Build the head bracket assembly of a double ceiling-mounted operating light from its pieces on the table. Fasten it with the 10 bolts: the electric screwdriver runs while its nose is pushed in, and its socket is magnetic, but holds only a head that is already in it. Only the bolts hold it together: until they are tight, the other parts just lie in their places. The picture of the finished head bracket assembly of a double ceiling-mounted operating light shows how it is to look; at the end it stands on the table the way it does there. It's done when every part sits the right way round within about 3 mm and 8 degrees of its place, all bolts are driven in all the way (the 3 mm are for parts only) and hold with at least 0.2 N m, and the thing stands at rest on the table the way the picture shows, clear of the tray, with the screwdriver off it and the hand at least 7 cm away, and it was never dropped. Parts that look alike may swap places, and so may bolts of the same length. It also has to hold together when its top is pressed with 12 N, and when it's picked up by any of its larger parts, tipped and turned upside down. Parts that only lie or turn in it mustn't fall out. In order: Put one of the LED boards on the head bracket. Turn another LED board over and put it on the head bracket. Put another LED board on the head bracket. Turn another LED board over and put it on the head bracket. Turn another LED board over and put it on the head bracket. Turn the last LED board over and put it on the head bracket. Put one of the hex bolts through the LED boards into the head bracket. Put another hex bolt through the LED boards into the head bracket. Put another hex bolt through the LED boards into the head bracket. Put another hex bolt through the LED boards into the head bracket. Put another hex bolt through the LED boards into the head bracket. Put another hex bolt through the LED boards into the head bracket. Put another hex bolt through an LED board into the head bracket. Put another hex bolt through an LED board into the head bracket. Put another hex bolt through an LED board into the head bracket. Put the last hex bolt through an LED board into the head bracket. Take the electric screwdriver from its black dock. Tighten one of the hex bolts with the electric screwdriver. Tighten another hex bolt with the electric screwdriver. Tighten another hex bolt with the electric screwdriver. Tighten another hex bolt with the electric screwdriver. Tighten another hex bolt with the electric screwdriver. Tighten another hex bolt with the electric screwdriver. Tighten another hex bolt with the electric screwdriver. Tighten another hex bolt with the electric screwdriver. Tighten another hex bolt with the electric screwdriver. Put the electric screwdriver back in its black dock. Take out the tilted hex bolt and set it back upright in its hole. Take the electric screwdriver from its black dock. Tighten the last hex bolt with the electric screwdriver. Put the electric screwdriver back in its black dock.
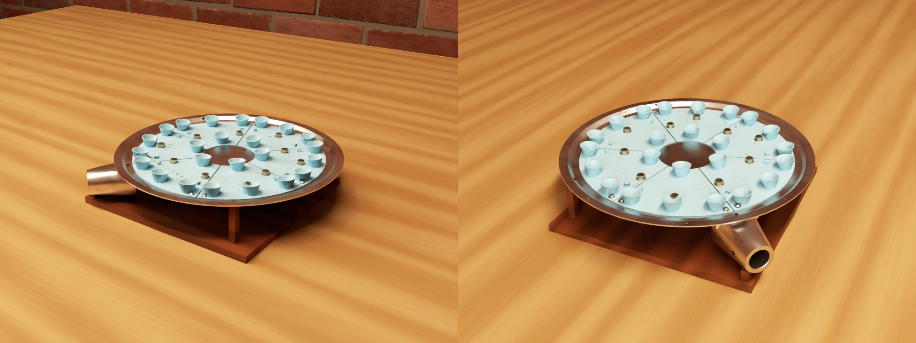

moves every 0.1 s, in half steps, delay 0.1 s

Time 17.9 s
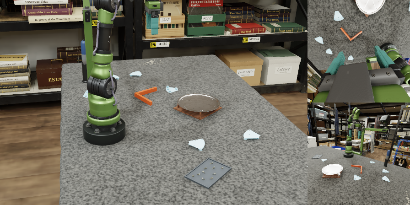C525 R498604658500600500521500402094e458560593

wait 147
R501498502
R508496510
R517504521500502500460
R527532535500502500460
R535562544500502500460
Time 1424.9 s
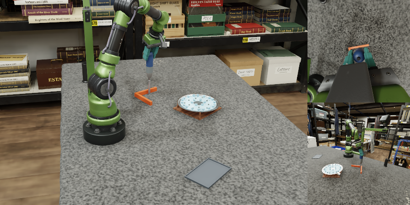C525 R495644685476591533580499560033e475565601

R494498507519500514500
R494500507516500513500
R496502506516498513500
R495500504516498513500
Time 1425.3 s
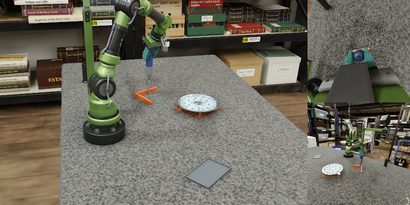C525 R494644685470586541580499560034e476565599

R493500505518500512500
R495500504515500511500
R493500505516500513500
R495500504516500513500
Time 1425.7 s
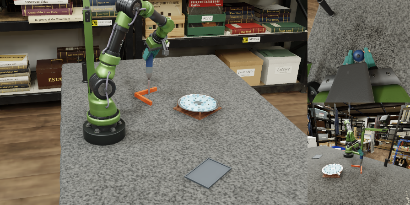C525 R494644685465581548580499560034e477565597

R493500505516500513500
R493500505516500513500
R493500505517498515500
R493500505519498514500
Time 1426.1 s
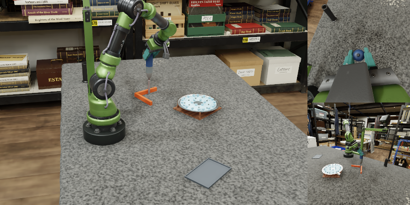C525 R494643685461575554580499559034e479566595

R498500501513500512500
R500494496
R503492492507498506500
R506488489
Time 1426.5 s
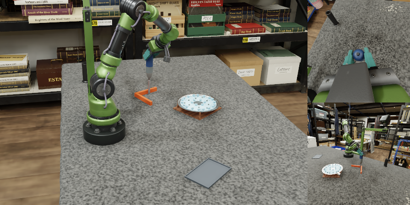C525 R494643685457569559580499560034e481566594

R505490491
hold
hold
hold
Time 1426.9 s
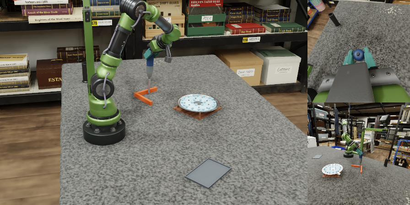C525 R495641683456567560580499560034e481566593

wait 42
R502498499
R502488499
R500478500
R499470498
R499466498
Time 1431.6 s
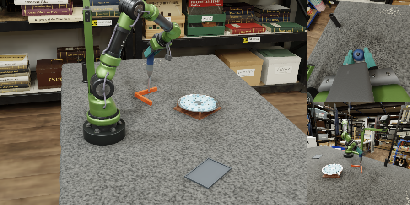C525 R495638683456567560580499560034e480566593

R494458502503498501500
R483448511503494503500
R460440524504486505500
R437438536507478506500
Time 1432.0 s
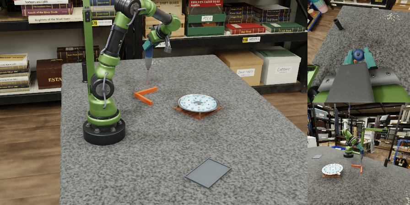C525 R492629684453565559578499563034e476564592

R423444544510474509500
R415454547510472509500
R412462550508472510500
R411466552509472512500
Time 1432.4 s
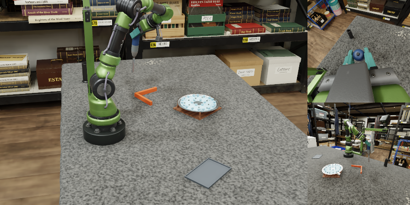C525 R475618694438559552564499577034e477565595

R410468551509472512500
R409470547508472510500
R409474547507472512500
R410478549505472513500
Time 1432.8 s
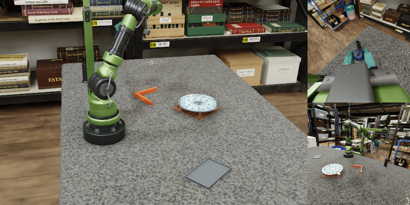C525 R455611705424551540546499589034e482570605

R413486552505474513500
R413492552505474513500
R420508549504476511500
R429524543504480509500
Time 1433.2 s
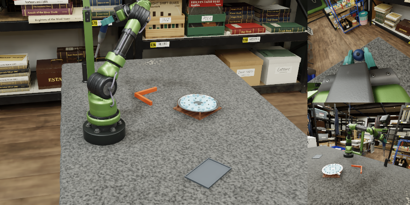C525 R436609716413543524526499597034e485580622

R453532529503488507500
R479532513501494504500
R497520503
hold
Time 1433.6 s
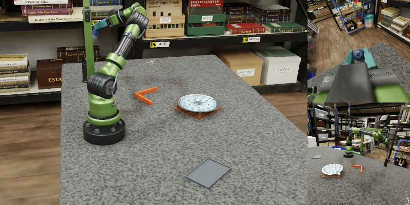C525 R427616721410539517518499598034e483589634

hold
R500498500
hold
R500498500499500503500
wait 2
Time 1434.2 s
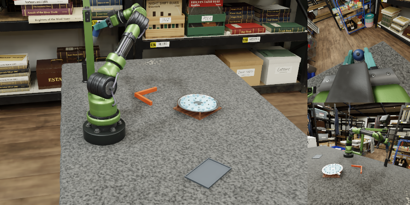C525 R427616721409539517518499598034e483589634

hold
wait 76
R496502501500500500500
R486510503500500496500
R476518505498500490500
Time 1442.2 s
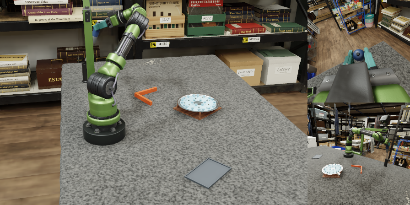C525 R427616721410539517518499598034e483589634

R465522505497500486500
R462524507497500482500
R462526507496500480500
R464528508496500480500
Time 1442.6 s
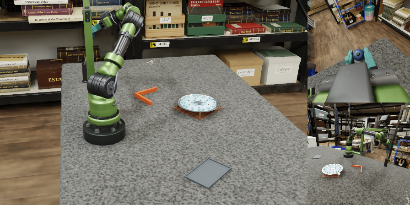C525 R419622723415551515518499598034e478588636

R466532507497500482500
R466534507496500480500
R468534506496500480500
R472534505497500482500
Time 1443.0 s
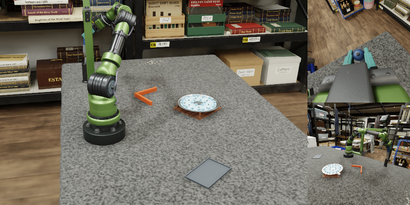C525 R412629724424564514517500598034e470588639

R482530503499500487500
R490524502499500492500
R496520501
R498518501
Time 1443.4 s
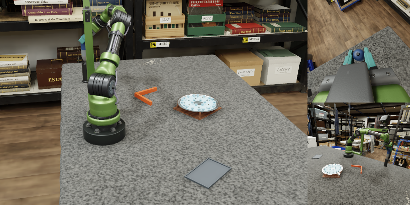C525 R408636725430571513517500598034e465589642

R500518500
R502518499
R502516499
R500514500
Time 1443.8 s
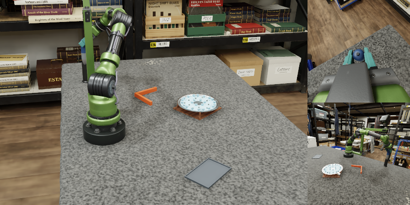C525 R408640725430570513517499598034e466590642

R500508500
hold
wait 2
Re509504501
hold
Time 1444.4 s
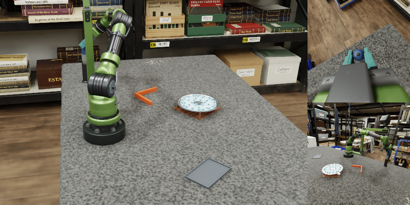C525 R408641725431571513517499598034e466590642

hold
hold
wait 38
R497502499500500500532
hold
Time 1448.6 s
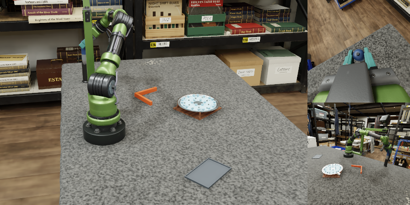C525 R408641725431571513517499598034e467591643

hold
R498500501499500503500
hold
hold
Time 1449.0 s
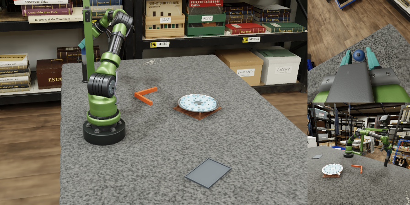C525 R408641725431571513517499598053e467591642

hold
hold
R502502499
hold
hold
